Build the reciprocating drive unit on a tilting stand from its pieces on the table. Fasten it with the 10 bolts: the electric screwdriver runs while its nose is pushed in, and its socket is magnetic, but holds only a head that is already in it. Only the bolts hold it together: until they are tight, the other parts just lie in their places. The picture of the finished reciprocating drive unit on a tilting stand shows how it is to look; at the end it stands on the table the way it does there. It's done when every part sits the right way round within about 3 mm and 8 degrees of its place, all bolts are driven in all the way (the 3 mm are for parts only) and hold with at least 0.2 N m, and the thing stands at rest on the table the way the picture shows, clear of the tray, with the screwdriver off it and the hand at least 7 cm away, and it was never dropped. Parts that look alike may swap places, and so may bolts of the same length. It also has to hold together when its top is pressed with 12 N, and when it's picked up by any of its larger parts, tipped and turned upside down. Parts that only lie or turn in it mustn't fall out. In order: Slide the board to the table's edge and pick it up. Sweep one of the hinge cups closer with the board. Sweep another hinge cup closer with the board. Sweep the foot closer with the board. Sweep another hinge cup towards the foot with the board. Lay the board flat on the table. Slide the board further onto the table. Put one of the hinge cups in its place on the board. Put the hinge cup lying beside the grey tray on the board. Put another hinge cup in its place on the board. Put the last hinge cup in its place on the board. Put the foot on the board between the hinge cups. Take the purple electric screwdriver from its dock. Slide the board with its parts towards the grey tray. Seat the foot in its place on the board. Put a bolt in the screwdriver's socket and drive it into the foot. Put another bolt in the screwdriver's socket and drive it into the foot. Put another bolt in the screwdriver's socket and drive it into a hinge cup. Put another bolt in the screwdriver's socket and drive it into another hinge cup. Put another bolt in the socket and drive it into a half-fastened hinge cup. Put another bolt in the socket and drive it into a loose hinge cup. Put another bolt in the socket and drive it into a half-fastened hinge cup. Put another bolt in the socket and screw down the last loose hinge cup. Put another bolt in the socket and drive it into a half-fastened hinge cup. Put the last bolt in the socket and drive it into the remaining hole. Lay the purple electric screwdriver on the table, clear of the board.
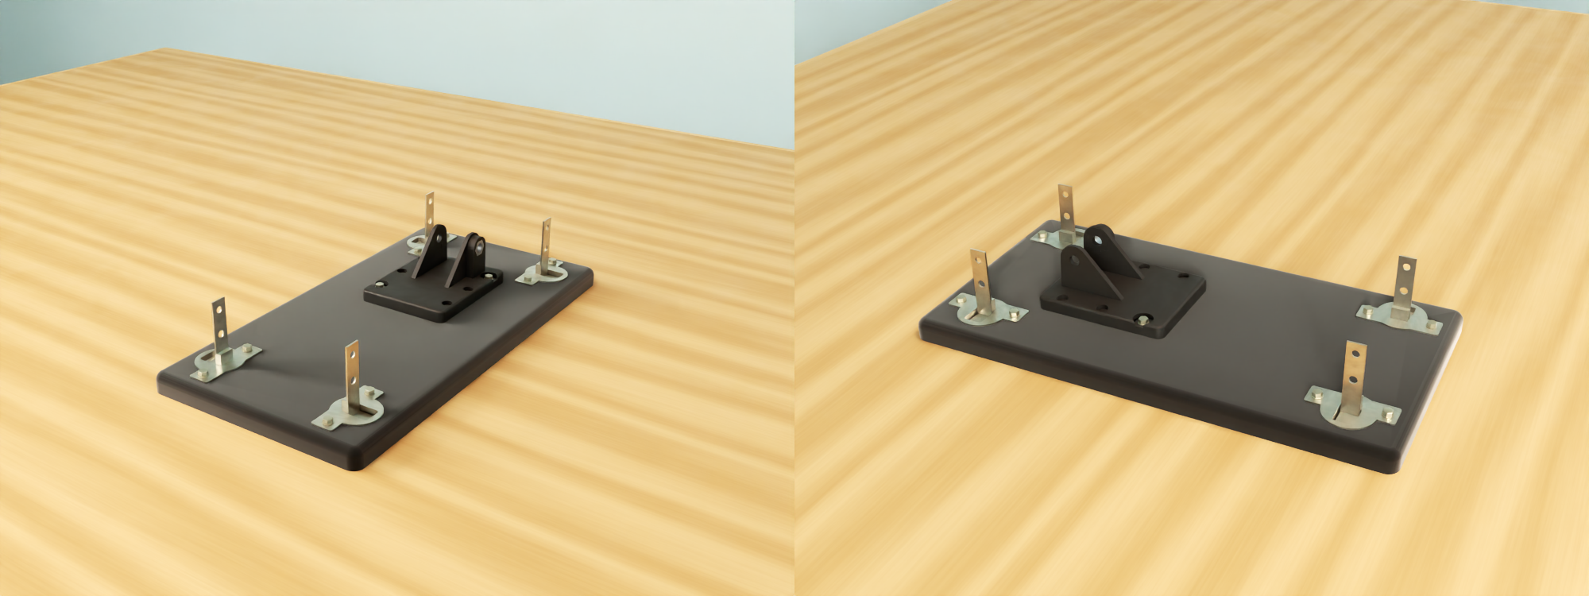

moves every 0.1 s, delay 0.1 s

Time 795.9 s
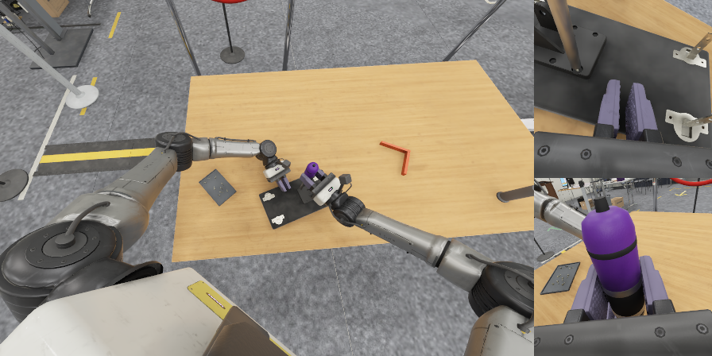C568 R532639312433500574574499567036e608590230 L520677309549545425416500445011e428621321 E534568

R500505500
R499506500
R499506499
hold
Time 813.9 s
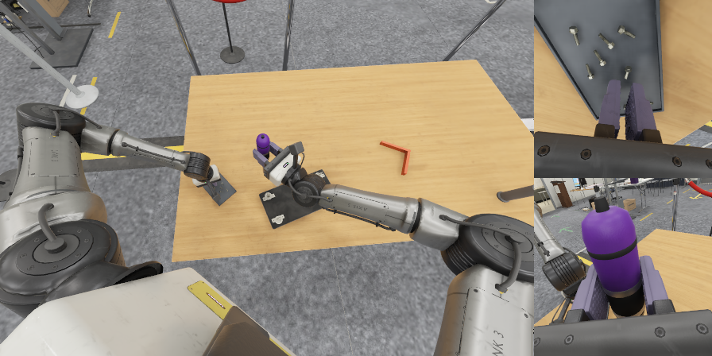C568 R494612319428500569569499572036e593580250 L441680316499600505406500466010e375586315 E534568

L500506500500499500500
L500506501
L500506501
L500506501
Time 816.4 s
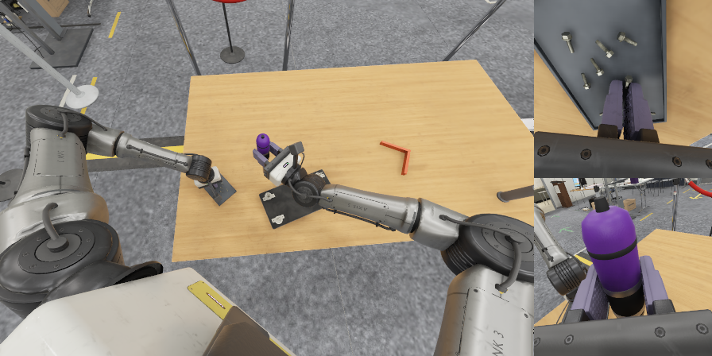C568 R494612319428500569569499572036e593580250 L441684316498600505406500465002e377589315 E534568

hold
hold
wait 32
L500498500
L500494500
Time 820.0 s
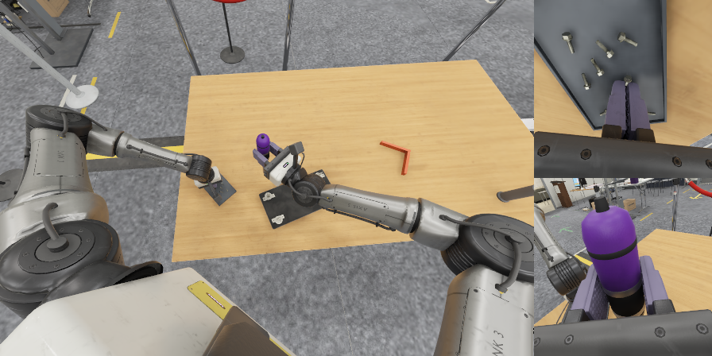C568 R494612319428500569569499572036e593580250 L441684316498600505406500465002e377589315 E534568

L500489500
L501484500499499499500
L505480501497498496500
L513479501494495492500
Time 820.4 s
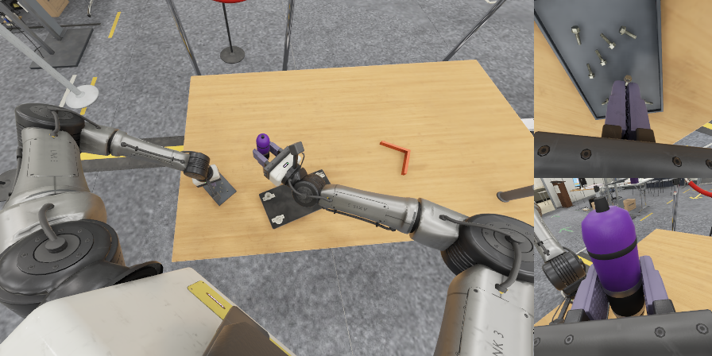C568 R494612319428500569569499572036e593580250 L442677316501600503407502464002e374585314 E534568

L523483502489492486500
L532488503483489481500
L540491503479487477500
L544492503476486474500
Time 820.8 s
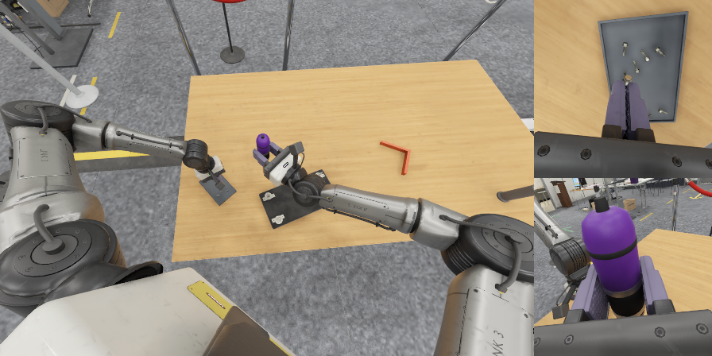C568 R494612319428500569569499572036e593580250 L455671317528594483416515448002e374584315 E534568

L544492504474486475500e509518502
L543492505473487476500e509531498
L542493504471488477500
L541492504470490478500
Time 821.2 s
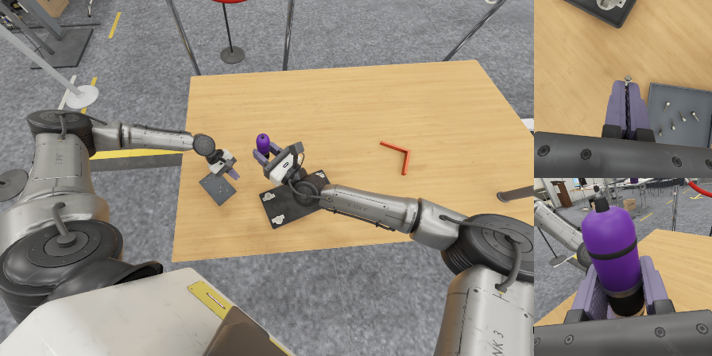C568 R494612319428500569569499572036e593580250 L473668319563566458434516426002e379595315 E534568

L541490504471492480500
L538490502474494483500
L533492498481495487500e520534493
L527494495488497492500e515528490
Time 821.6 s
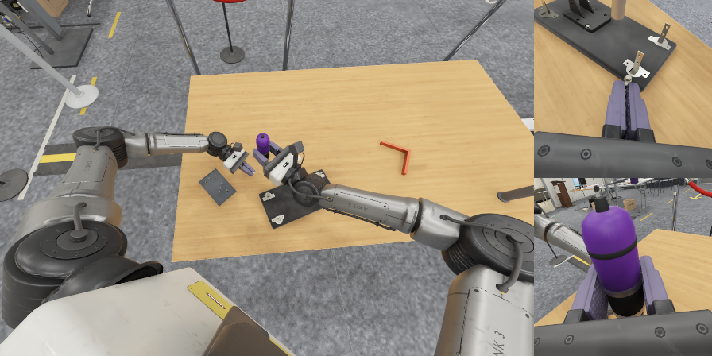C568 R494611319428500569569499572036e593579250 L489663320580529447444502417002e389610314 E534568

L520495492494499496500e510520492
L515496493
L510497495
L505498496500500500500
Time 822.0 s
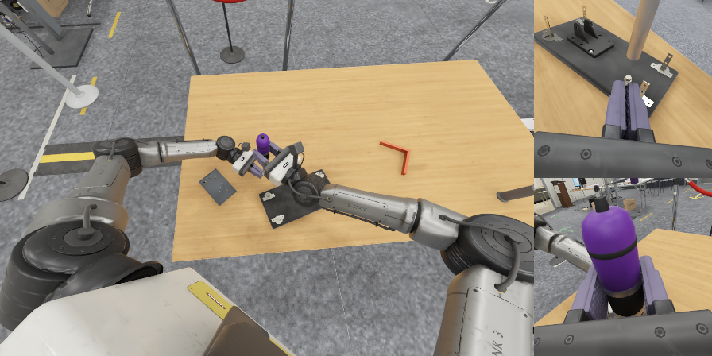C568 R494612319428500569569499572036e593580250 L496662318581524446445500416002e392616312 E534568

L502499498
hold
L500500500
hold
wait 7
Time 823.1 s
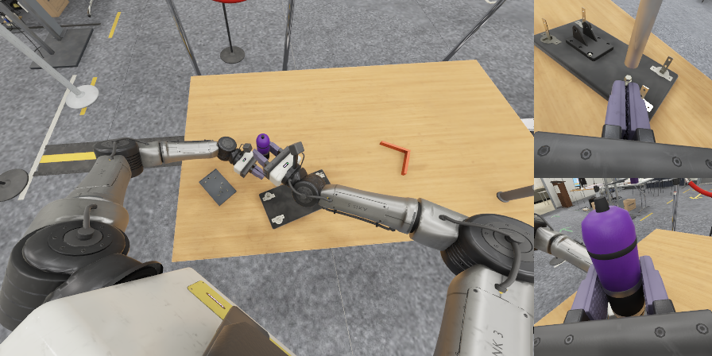C568 R494612319428500569569499572036e593580250 L497662317581524446445500417002e392616312 E534568

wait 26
R500500500
R500503500
R500505500
R500505500
R500505499
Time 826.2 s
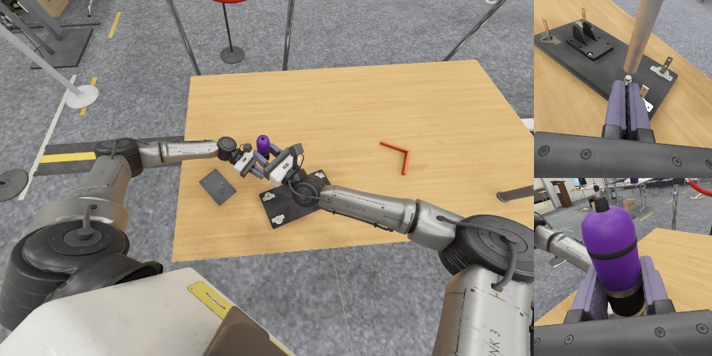C568 R494614319428500569569499572036e593581250 L497662317581524446445500417002e392616312 E534568

R500504499
R500503500 L500499500
R500502501
R499502500
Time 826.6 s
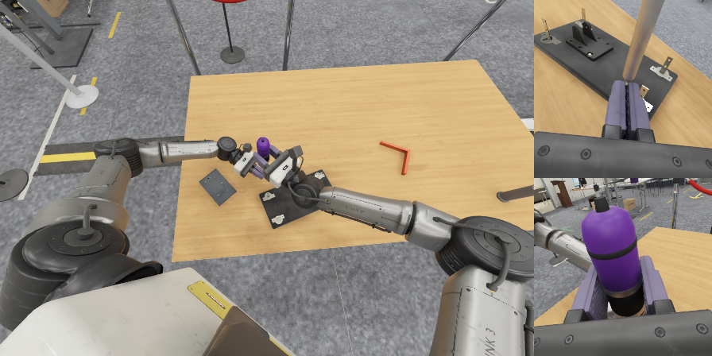C568 R494616319428500569569499572036e593583249 L497661317581524446445499417002e392616312 E534568

R500502500
hold
R501502500
R500499500
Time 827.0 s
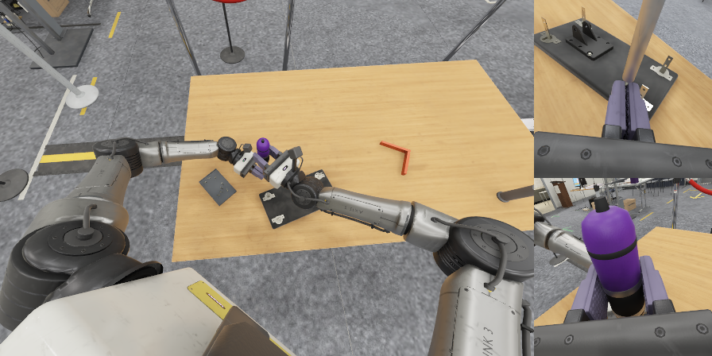C568 R494616319428499569569499572036e593584249 L496662317581524447445499416002e392616312 E534568

hold
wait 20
R501500500
hold
R501500499
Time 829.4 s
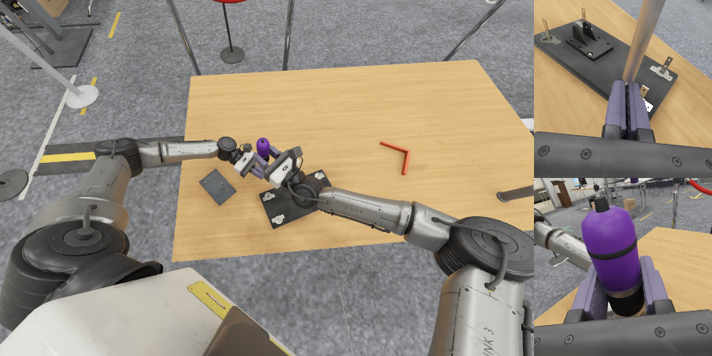C568 R494616319428499569569499572036e593584249 L497661317581524446445500416002e392616312 E534568

hold
hold
hold
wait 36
R500500500500502500500
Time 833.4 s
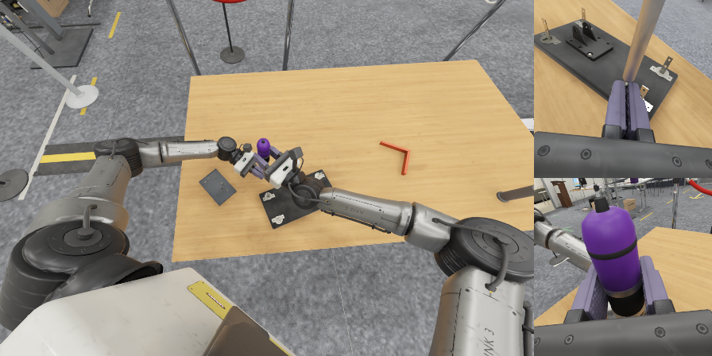C568 R494616318428499569569499572036e593584249 L497661317581524446445500417002e392616312 E534568

R501500501500510500500
R501500502500516500500
R501500502500519500500
R502501502500520500500
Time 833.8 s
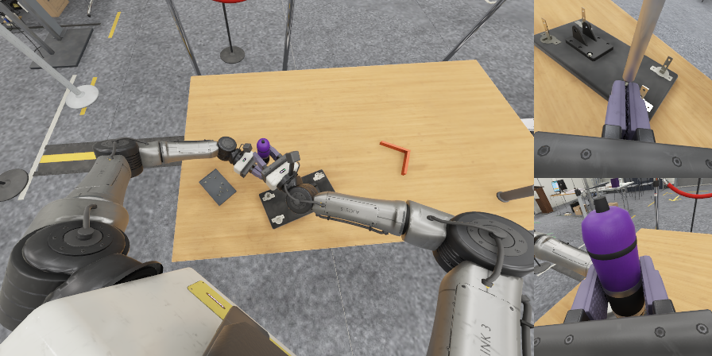C568 R495616319443499582582498557036e590582252 L496661317581524446445500417002e392616312 E534568

R502500502500520500500
R502500501500519500500
R502500501500519500500
R503501501500519501500
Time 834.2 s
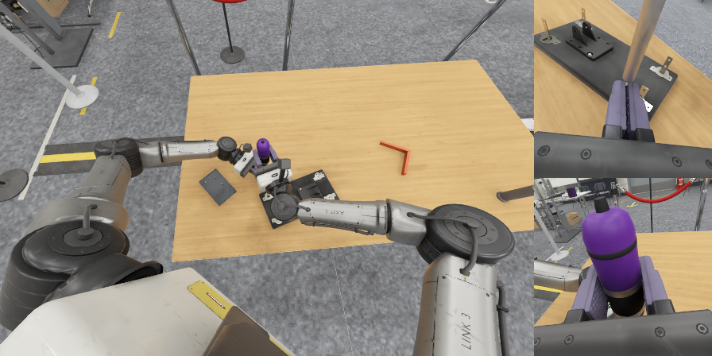C568 R496616320470499595595499530036e584586256 L497661317581524446445500417001e392616312 E534568

R502501501500519500500
R502500501500519500500
R502499501500519500500
R502500501500519500500
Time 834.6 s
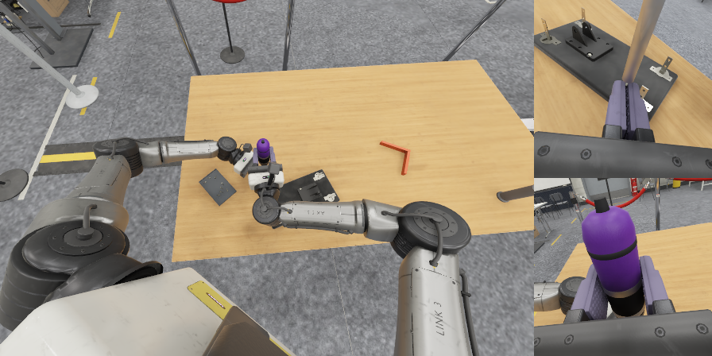C568 R497616320498500600600499502036e575593259 L497661317581524446445500417001e392616312 E534568

R503500501500519500500
R503500500500519500500
R503500500500519500500
R502500500500515500500
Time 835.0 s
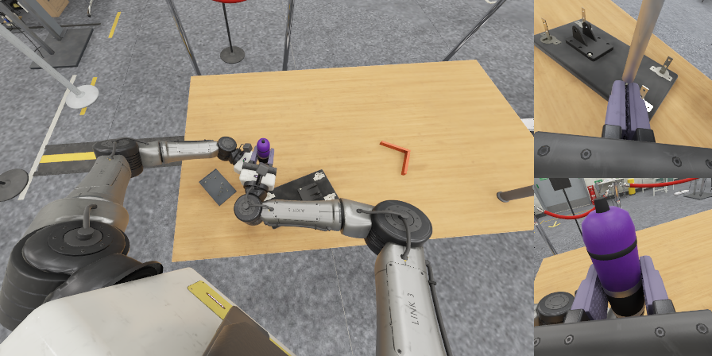C568 R498617320527500596596499473036e565600261 L497661317581524446445499417001e392616312 E534568

R500500500500503500500
R500500501500493500500
R500500500500490500500
R499500500500492499500
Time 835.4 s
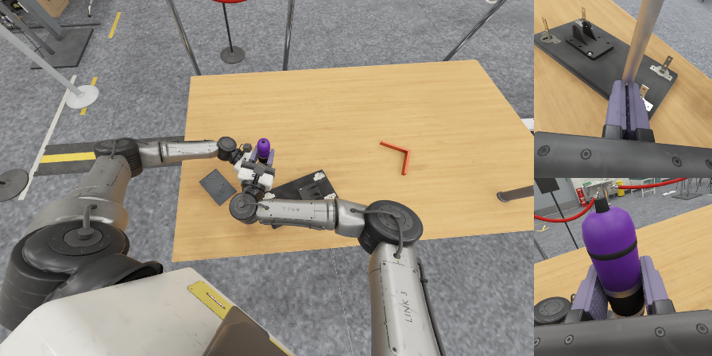C568 R498617320523500597597499477036e566600260 L497662317581524447445499416001e392616312 E534568

hold
R499500500500498500500
hold
R501500500500500500500
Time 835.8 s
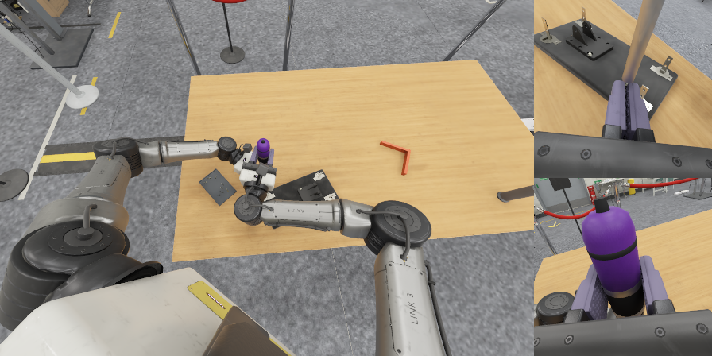C568 R498617320519500598598499481036e568599260 L496662317581524447445500416002e392616312 E534568

hold
hold
hold
hold
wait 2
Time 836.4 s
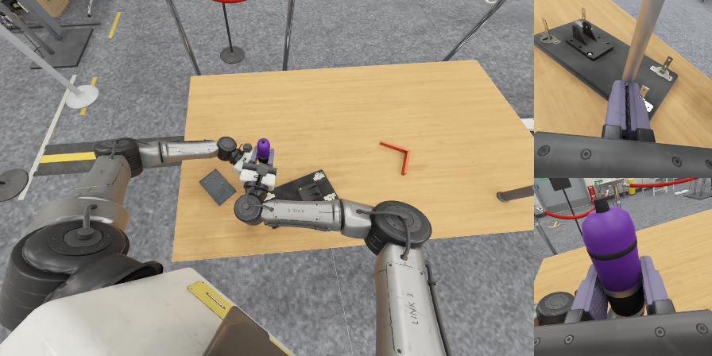C568 R498617320520500598598499480036e568599260 L497662317581524446445500416002e392616312 E534568

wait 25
L499500500500500500515
L500500500500500500509
hold
hold
hold
hold
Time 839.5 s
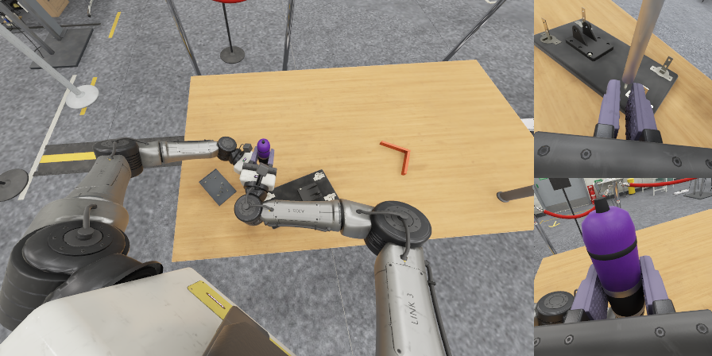C568 R498617320520500598598499480036e568599260 L497661317581524446445500416011e392616312 E534568

hold
hold
hold
hold
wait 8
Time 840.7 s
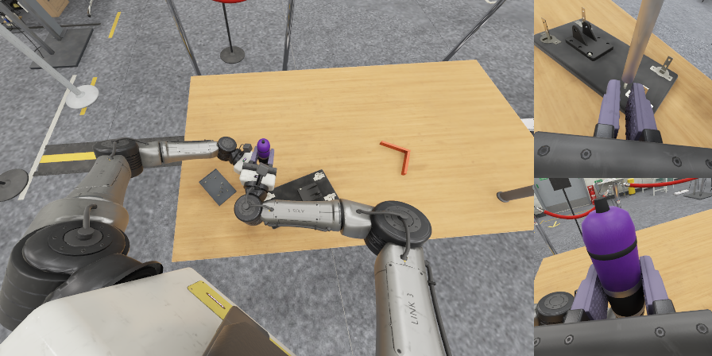C568 R498617320520500598598499480036e568599260 L497662317581524446445499416011e392616312 E534568

hold
hold
hold
hold
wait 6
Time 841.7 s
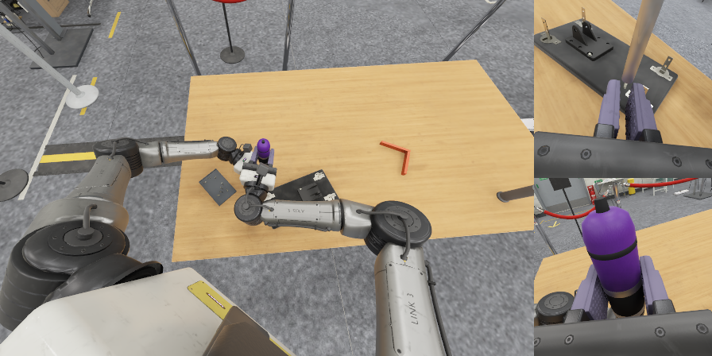C568 R498617320520500598598499480036e568599260 L497662317581524446445499416011e392616312 E534568

hold
hold
hold
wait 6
R500498500 L499500501
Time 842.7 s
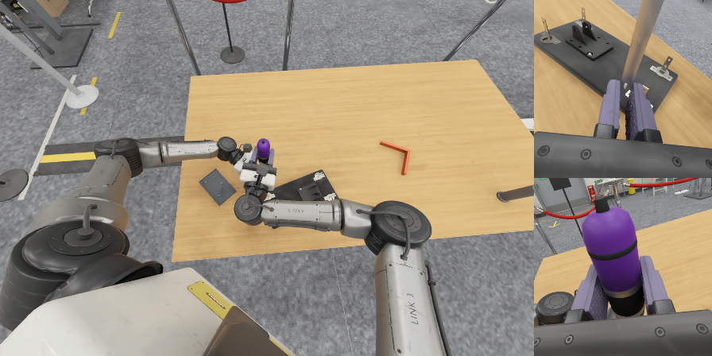C568 R498617320520500598598499480036e568599260 L497662317581524446445499416011e392616312 E534568

R500497500 L497501502
R502495500 L494501505
R505493500500498500500 L489502508
R513494498500496500500 L486502509e493502494
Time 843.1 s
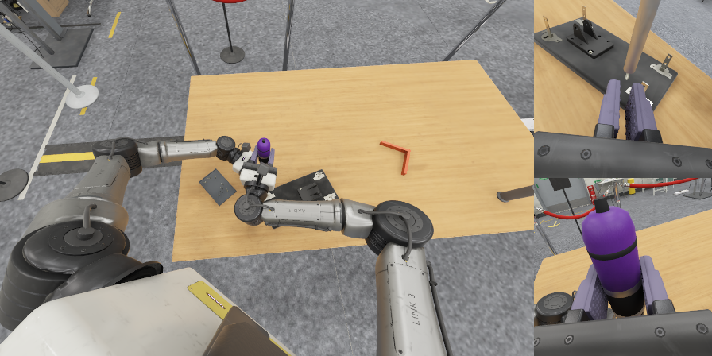C568 R499615320518500598598499482036e569598260 L494662319581524447445499416011e391615312 E534568

R522497495501494500500 L484502510
R530502492501491500500 L487502508
R537505492500489500500 L492501506
R541506491500488500500 L497500503
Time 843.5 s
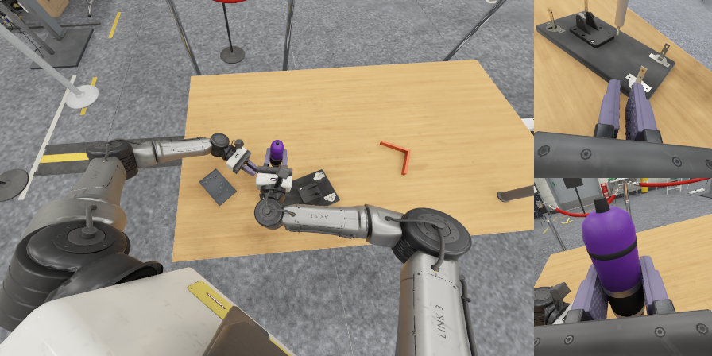C568 R511616317506500600600499494036e585593252 L488663322581524446445499416011e388615310 E534568

R541506491500487500500e545481468
R540506491500487500500 L504501497502502501500
R541506491500488500500 L510501494505506503500
R540507490500488499500e534484462 L519501488509511505500
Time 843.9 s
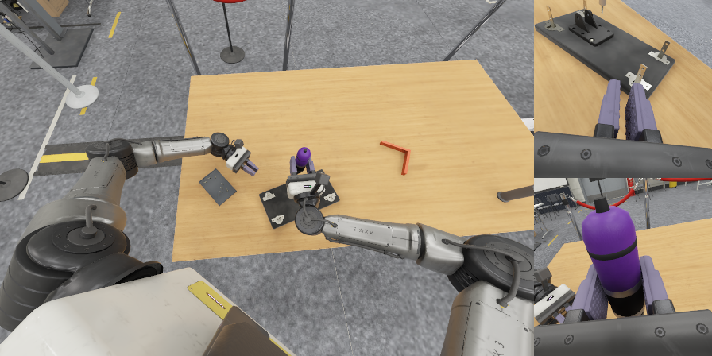C568 R528619313487500599599500513036e604586237 L490663321578527444442501419011e390615311 E534568

R540507490500488499500 L527503481514516508500
R540506491500488500500 L533504476517521509500
R538506490500489500500e523493461 L537503473518524510500
R533509491500491500500 L538503473518526511500
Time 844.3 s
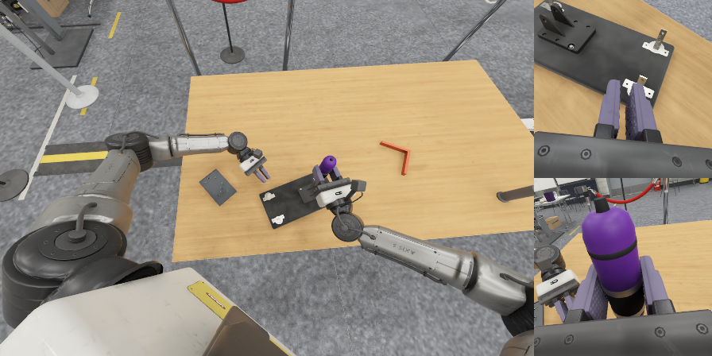C568 R545622308470500595595499530036e615582220 L503665311555550433420509441011e405615319 E534568

R525512493500493500500 L538503475517527511500
R515516496500495500500e504506488 L537503477515527510500
R506521498 L535504478513526509500
R501521500 L529508483510522508500
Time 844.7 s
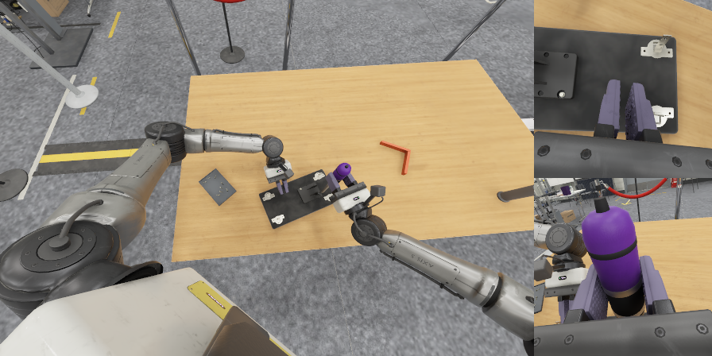C568 R552629306462500593593499538036e618584214 L520666300518571433402505478011e432614326 E534568

R500519500 L521513488507516506500
R499514500 L512519493504510503500
R499510499 L505521497502504501500e515504494
R498505500 L500520500
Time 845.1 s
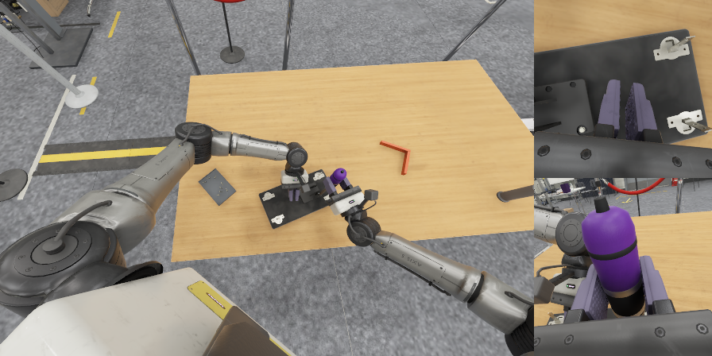C568 R552635306462500593593499538036e617588214 L526672297503577436400500495011e445614325 E534568

L500515501
L501510500
L501506500
L500504500
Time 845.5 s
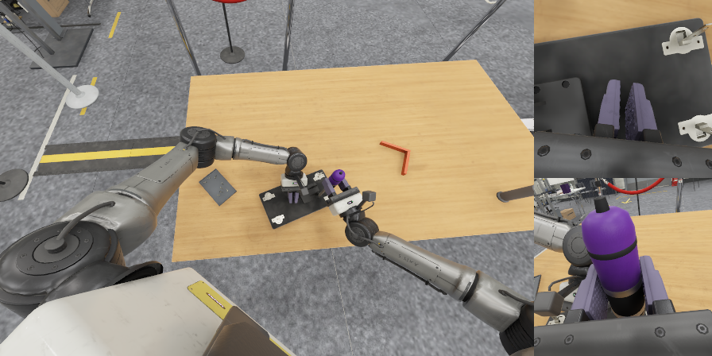C568 R552636306462500593593499538036e616589215 L526678297503577436400500495011e448617323 E534568

hold
L500504499
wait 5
R501499501
hold
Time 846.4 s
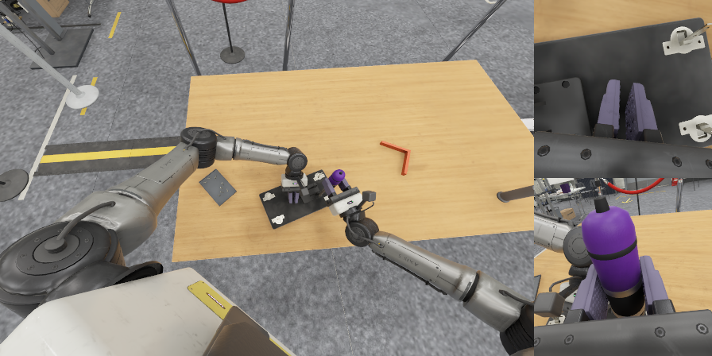C568 R552636306462500593593499538036e616589215 L526678297503577436400500495011e448617322 E534568

hold
hold
hold
hold
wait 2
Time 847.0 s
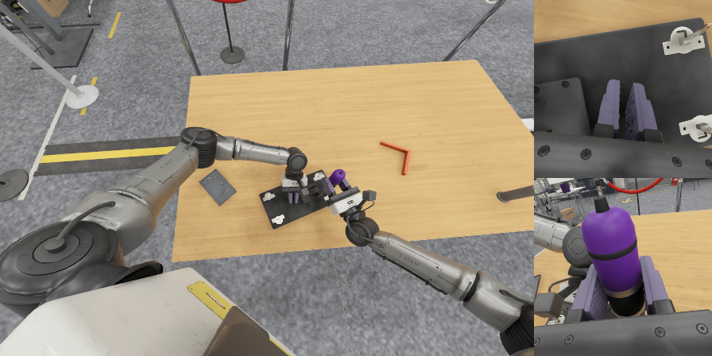C568 R552637306462501593593499538036e616589215 L526678297503577436400500495011e448617323 E534568

hold
hold
R500499500
hold
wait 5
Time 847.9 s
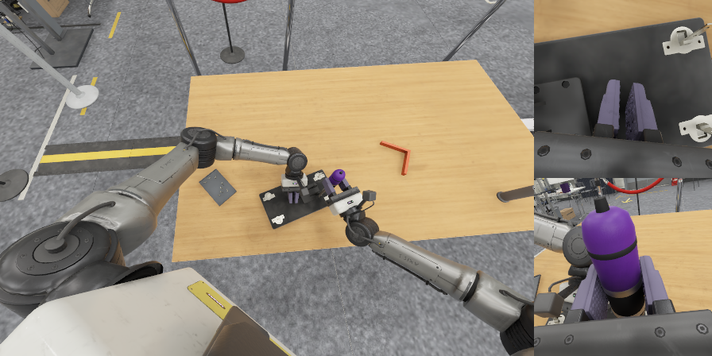C568 R552636306462501593593499538036e616589215 L526678297503577436400500495011e448617323 E534568

hold
hold
hold
hold
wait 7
